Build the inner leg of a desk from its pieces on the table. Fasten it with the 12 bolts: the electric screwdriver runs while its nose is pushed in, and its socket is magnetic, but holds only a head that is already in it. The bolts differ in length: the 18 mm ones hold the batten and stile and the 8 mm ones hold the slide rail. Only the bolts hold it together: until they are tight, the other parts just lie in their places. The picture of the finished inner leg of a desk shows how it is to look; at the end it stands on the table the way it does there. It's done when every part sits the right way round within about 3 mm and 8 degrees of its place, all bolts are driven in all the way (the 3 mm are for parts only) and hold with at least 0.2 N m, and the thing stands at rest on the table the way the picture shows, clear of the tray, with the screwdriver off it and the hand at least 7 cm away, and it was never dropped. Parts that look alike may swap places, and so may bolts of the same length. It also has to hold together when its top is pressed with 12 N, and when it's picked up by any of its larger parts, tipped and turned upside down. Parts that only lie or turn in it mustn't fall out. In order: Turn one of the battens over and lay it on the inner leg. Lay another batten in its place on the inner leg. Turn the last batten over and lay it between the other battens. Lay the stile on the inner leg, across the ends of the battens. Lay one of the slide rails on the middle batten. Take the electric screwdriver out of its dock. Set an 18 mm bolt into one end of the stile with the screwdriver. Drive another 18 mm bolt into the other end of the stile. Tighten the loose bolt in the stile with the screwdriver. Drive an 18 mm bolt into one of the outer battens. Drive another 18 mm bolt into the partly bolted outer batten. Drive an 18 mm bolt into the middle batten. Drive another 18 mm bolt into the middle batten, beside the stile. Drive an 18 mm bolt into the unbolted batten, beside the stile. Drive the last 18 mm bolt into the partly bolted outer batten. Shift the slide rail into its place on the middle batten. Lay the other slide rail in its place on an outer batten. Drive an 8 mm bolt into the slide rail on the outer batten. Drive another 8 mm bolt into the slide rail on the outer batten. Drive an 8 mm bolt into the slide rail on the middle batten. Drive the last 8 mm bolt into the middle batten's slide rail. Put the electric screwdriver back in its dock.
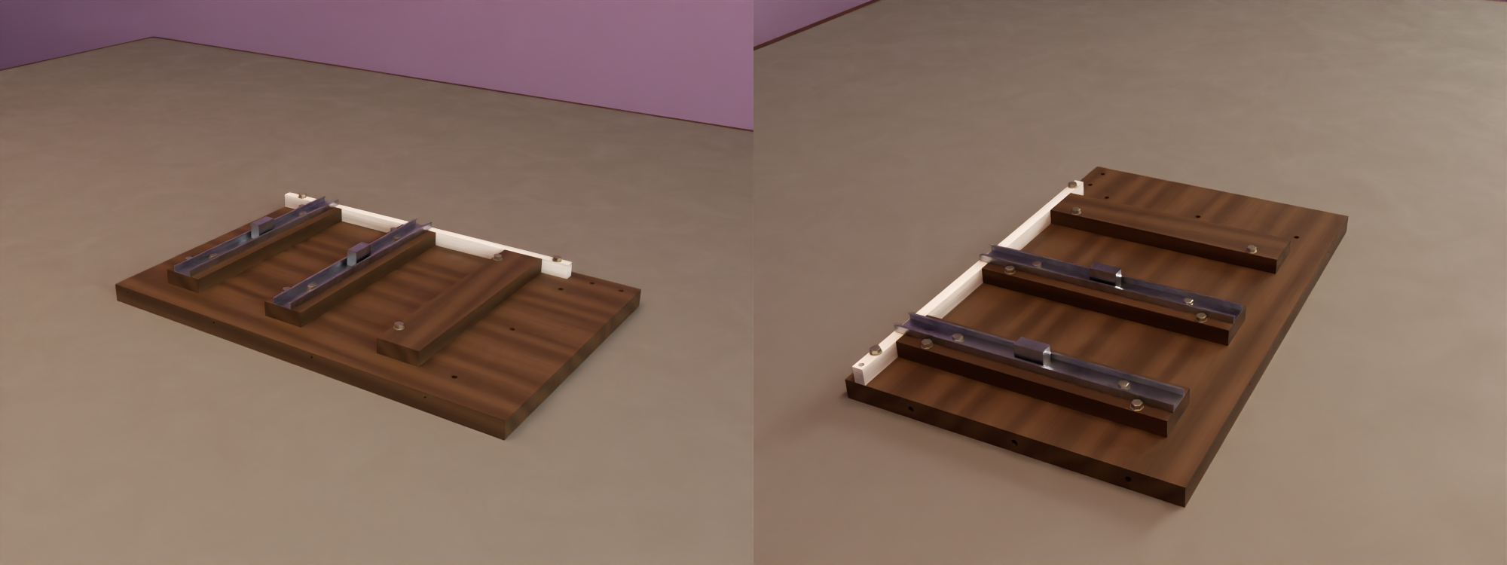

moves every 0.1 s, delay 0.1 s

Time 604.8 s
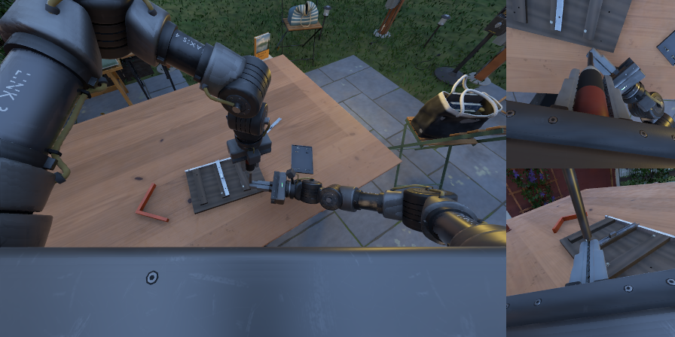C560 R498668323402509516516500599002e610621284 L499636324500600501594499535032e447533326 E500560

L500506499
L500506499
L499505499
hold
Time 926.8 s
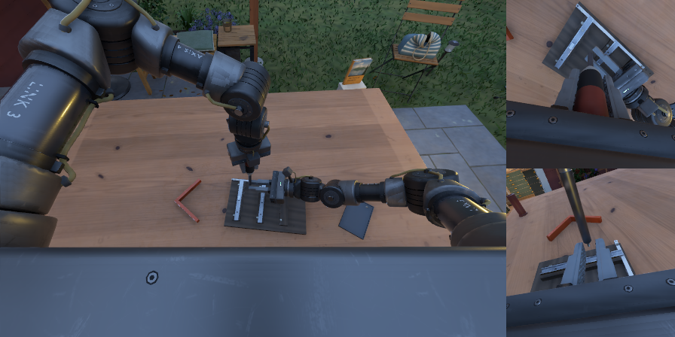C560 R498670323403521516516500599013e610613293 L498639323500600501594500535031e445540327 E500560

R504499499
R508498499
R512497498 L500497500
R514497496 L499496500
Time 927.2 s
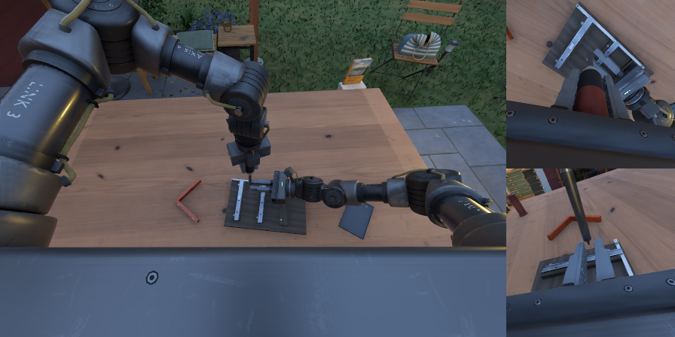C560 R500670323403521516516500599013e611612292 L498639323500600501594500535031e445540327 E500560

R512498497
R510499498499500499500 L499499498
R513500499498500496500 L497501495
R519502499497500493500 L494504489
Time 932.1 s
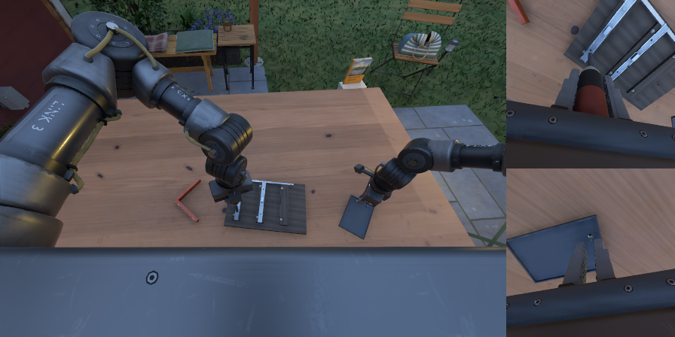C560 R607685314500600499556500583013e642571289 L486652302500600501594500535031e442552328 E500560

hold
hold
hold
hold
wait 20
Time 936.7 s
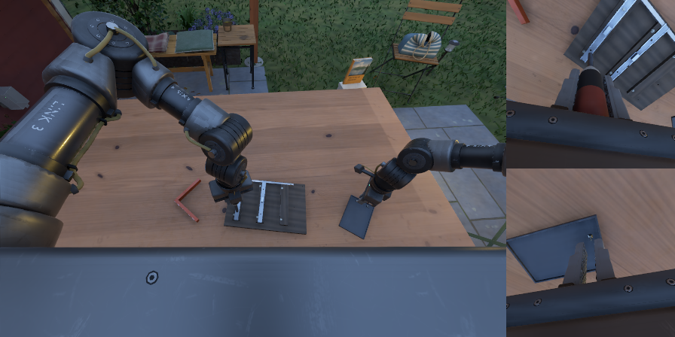C560 R607685314500600499556500583013e642571289 L486652302500600501594500535031e442552328 E500560

hold
hold
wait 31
R500500500500500500503
R500503500502501498500 L499502501
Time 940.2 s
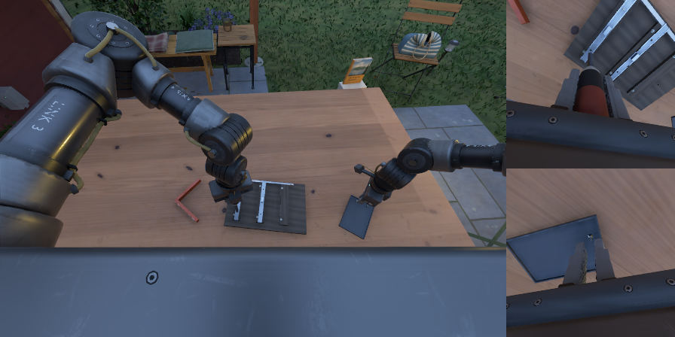C560 R607685314500600499556500583013e642571289 L486652302500600501594500535031e442552328 E500560

R499506500505503497495 L499505503
R499509500507504496500 L499506503
R501510500507505496500 L499505501
R500510500505503497500 L500505499
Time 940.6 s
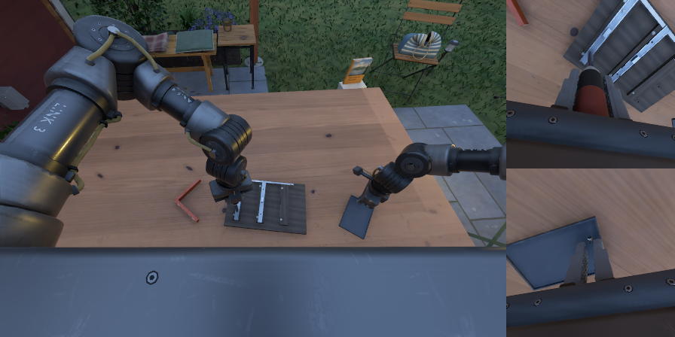C560 R607688315504600505559493581011e641573289 L486654303500600501594500535031e441554328 E500560

R500507500 L500505499
R500504500 L500504500
L500503500
L500502500
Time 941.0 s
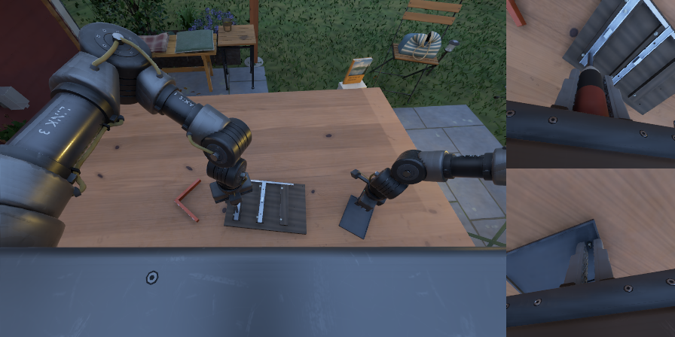C560 R607691315507599510560488579011e641576289 L486657303500600501594500535031e441556328 E500560

R499500500500500500496
hold
hold
R500501499500500501497
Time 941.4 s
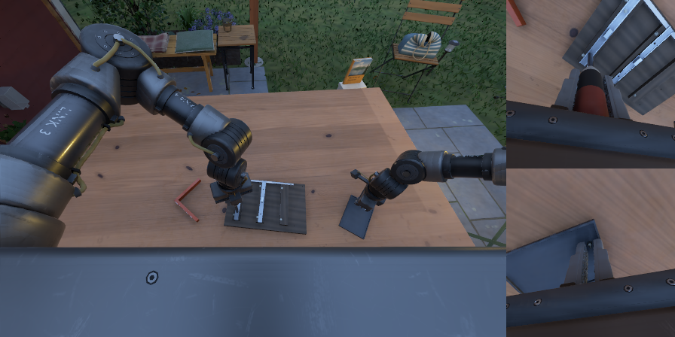C560 R607691315507599510561488579007e641576289 L486657303500600501594500535031e441556328 E500560

hold
hold
R500501500499500500504
R499501498
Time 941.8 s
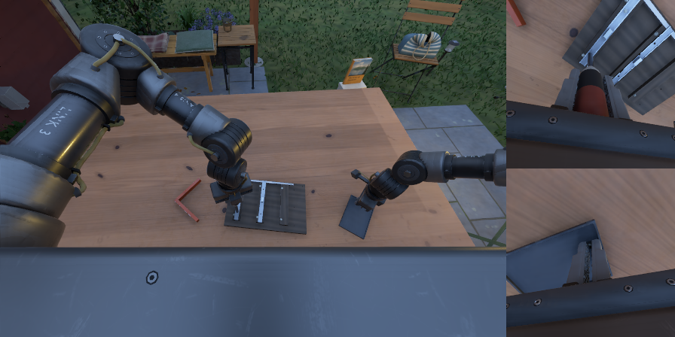C560 R607691315506599510561488579006e641576288 L486657303500600501594500535031e441556328 E500560

R498501497
hold
R499501498500500500514
R499501499500500500504
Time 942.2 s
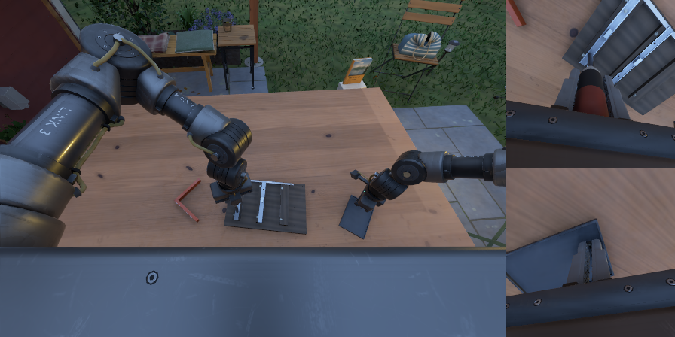C560 R607691314507599510561488579006e641576288 L486657303500600501594500535031e441556328 E500560

R499501499500500500493
hold
R501501502500500500500
R501500500497500502500
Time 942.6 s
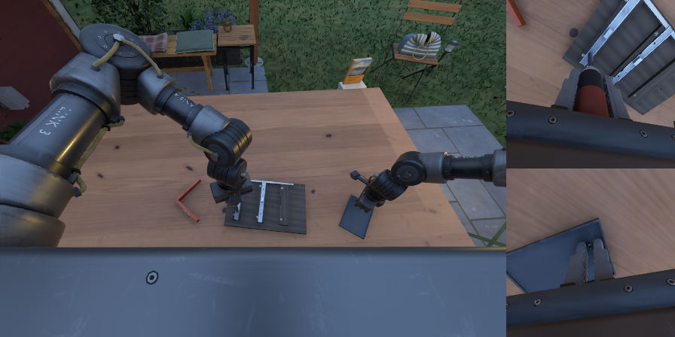C560 R607691314507599510561488579012e641576289 L486657303500600501594500535031e441556328 E500560

R503500498494500503500
R504500498493500504500
R503500498494500504500
R502501499496500503503
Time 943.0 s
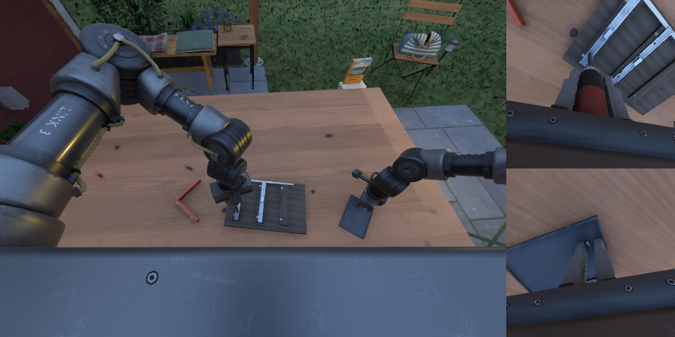C560 R607691313503600503561496579013e641575289 L486657303500600501594500535031e441556328 E500560

R500502499
R500502500
R500502500500500500495
hold
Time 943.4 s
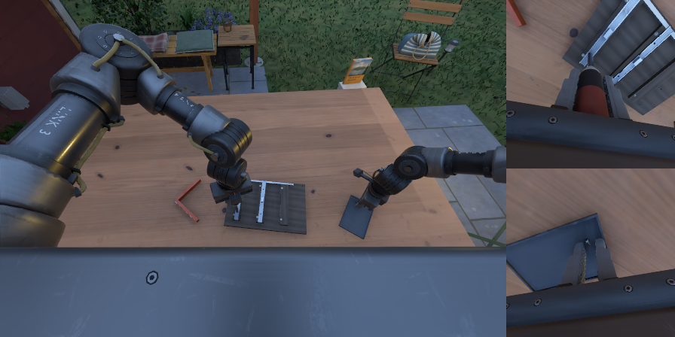C560 R608691313500600499561500579015e641575289 L486657303500600501594500535031e441556328 E500560

R500502500500500500494
hold
R499501499500500500497
hold
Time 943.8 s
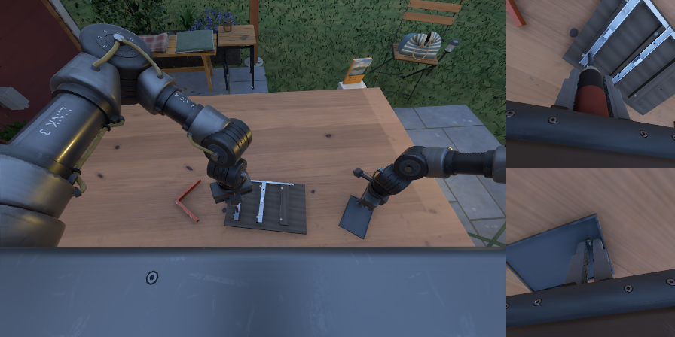C560 R608691313500600500561500579009e641575289 L486657303500600501594500535031e441556328 E500560

R500501499499500500497
hold
R500502500
hold
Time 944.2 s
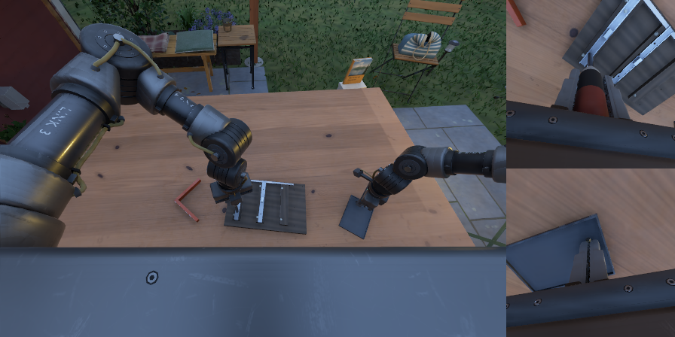C560 R608691313500600499561501579002e641575289 L486657303500600501594500535031e441556328 E500560

hold
hold
hold
hold
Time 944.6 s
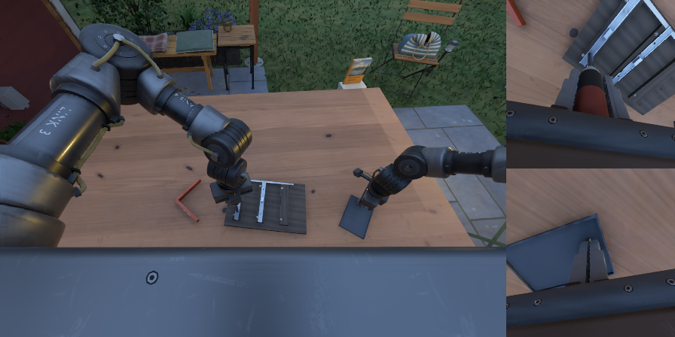C560 R608691313500600499561501579002e641575289 L486657303500600501594500535031e441556328 E500560

hold
hold
hold
hold
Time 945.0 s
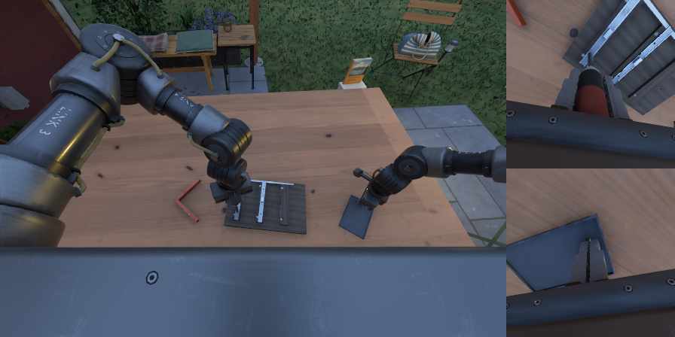C560 R608691313500600499561501579002e641575289 L486657303500600501594500535031e441556328 E500560

hold
hold
hold
hold
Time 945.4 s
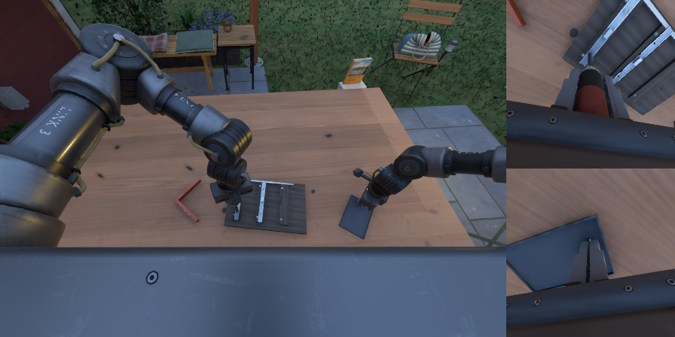C560 R608691313500600499561501579002e641575289 L486657303500600501594500535031e441556328 E500560

hold
hold
hold
hold
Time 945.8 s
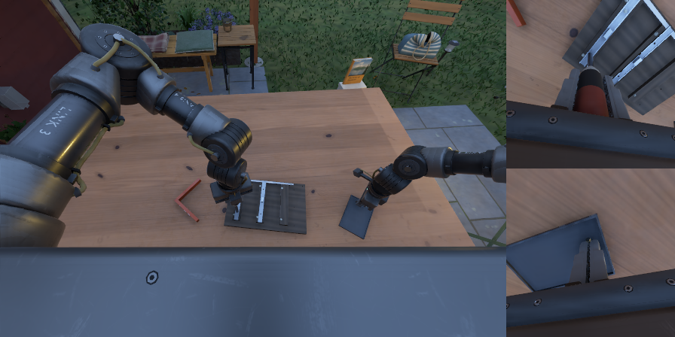C560 R608691313500600499561501579002e641575289 L486657303500600501594500535031e441556328 E500560

hold
hold
hold
hold
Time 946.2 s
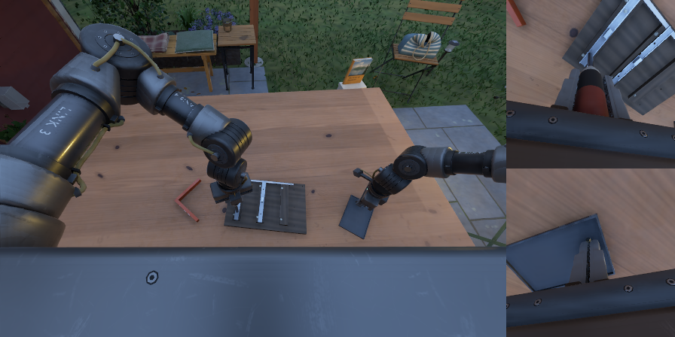C560 R608691313500600499561501579002e641575289 L486657303500600501594500535031e441556328 E500560

hold
R500500500 L500502500
R500494500 L501504500
R497485500501499501500 L501505501
